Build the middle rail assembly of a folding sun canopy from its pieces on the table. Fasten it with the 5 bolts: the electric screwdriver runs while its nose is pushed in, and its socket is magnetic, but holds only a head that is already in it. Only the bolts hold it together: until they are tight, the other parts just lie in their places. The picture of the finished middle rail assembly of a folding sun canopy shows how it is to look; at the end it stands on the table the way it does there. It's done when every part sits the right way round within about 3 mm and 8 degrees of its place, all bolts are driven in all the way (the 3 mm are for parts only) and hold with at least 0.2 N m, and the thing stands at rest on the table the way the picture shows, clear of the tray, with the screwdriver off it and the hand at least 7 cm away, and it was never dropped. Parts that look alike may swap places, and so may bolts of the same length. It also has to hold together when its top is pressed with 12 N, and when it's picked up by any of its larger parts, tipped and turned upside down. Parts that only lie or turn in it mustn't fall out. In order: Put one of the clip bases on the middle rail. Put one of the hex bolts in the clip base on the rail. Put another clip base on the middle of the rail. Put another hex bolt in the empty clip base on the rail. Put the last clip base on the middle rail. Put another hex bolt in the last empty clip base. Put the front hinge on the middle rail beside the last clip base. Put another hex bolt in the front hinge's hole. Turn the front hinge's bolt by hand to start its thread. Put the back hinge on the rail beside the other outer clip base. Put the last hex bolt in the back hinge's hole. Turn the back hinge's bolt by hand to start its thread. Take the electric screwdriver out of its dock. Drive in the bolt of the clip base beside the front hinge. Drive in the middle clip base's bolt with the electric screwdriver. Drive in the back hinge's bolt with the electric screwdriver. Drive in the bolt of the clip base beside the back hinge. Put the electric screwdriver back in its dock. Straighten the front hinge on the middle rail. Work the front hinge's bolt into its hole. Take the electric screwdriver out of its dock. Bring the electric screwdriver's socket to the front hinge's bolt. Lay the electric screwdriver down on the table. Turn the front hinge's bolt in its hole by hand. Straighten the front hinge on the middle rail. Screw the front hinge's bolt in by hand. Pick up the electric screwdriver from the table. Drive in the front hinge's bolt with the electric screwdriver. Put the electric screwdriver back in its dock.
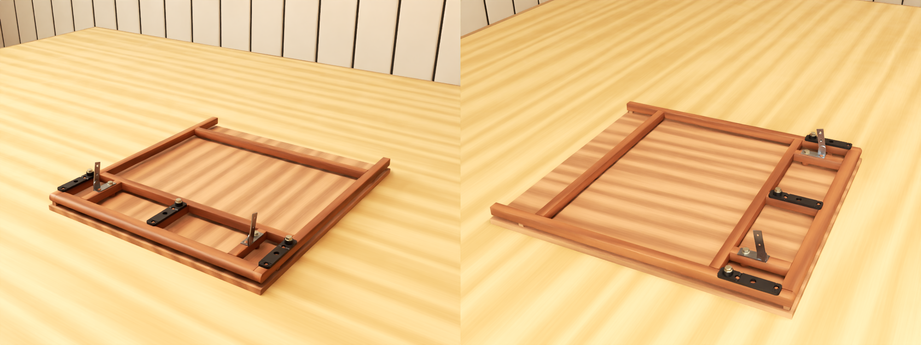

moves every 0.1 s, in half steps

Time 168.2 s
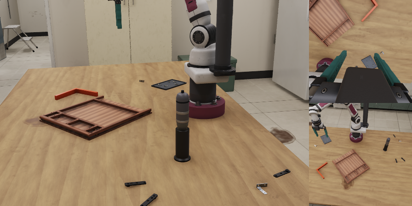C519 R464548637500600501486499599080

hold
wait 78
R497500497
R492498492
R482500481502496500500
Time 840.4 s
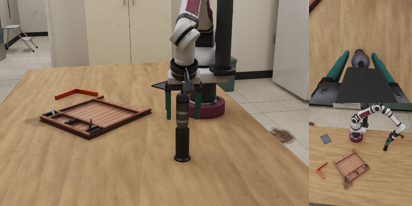C519 R520593486501594535600500497066

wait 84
R500498500
R500492498
R501484496
R500474492
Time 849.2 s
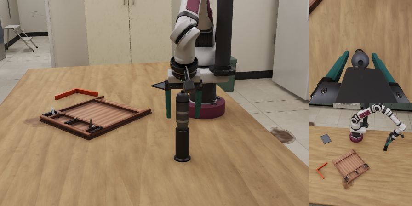C519 R520591485501594535600500497066

R499464487
R500452484
R500446482
R500450484
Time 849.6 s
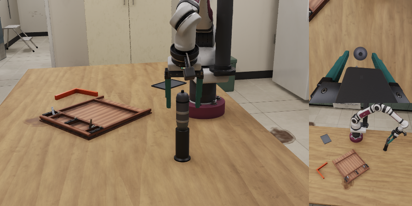C519 R519582482501594535600500497066

R499462487
R500474492
R501484494
hold
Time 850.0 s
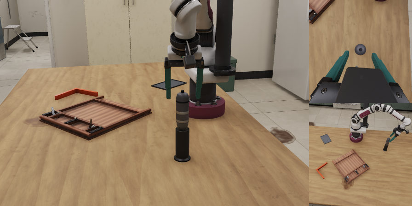C519 R519575480501594535600500497066

hold
hold
hold
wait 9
R500494500
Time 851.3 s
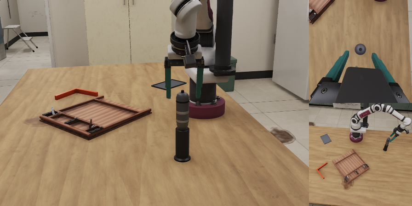C519 R519575480501594535600500497066

R498488502
R492478506500496498500
R482468514498490491460
R467462527494482482460
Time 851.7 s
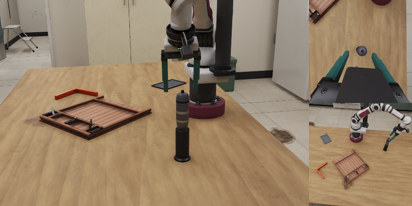C519 R517570482504594534600496502062

R451464542492474473460
R440472554487466468460
R430480564482460463473
R425488569477458464500
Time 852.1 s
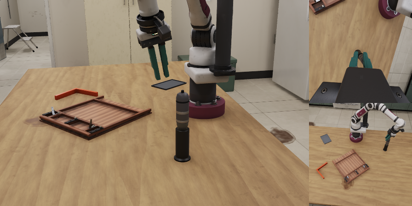C519 R504565494519595525592474528014

R423492569473458467500
R421496566468458470500
R419498566465458476500
R419502568461458481500
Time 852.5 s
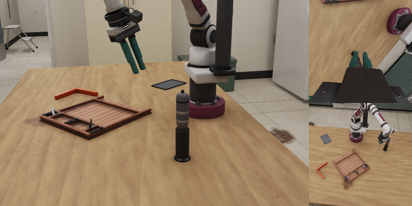C519 R488564507533594510573468560014

R419508568458458484500
R419514568457460490500
R417516567456462496500
R417518565454464502500
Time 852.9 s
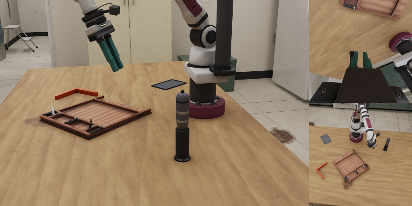C519 R471566522539591490551488585014

R414520562453464508500
R414524562454466512500
R416530563455468516500
R416534563456470523500
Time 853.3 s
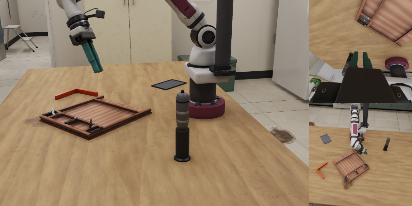C519 R454571535537587469529521593014

R414536562456472529500
R414538562459474534500
R416540563463476537500
R418544563468478540500
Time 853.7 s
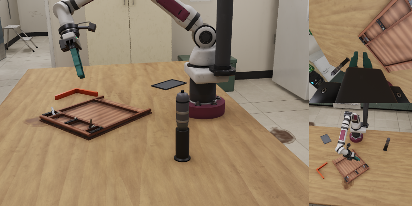C519 R437579548525583450503551586014

R417548565471478545500
R417550565475480548500
R420550564478482550500
R421554560482486551500
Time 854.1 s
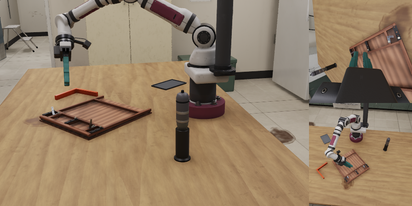C519 R421589561507578438472562574014

R421558560486488550500
R428560553490490545500
R443564544493492539500
R460562530498496528500
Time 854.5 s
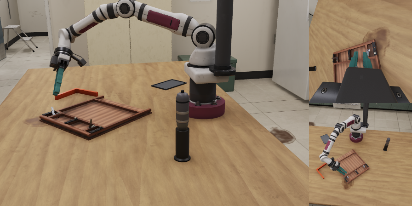C519 R409601571491573432450556566014

R476554515500500516500
R487540505500500508500
R494526501
R498514500
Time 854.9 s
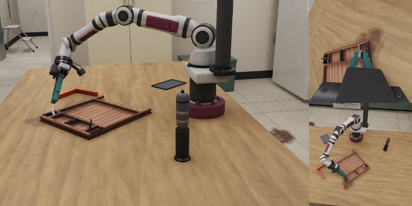C519 R406608572488572432447553566014

hold
hold
hold
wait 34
R500500500500500500496
